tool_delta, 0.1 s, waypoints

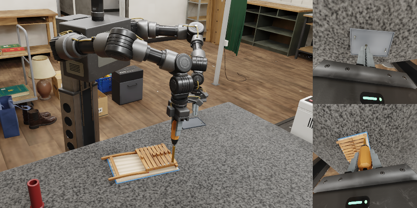R 113 630 1032, -3 100 -1, 36 0 -93, 31. L 260 770 1461, 3 99 -13, -97 0 -25, 2. Base. Camera 829, 2 44 90, 100 -5 0

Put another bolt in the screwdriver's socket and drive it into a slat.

R500500499500500501469 L553551486492530524501 B500500500
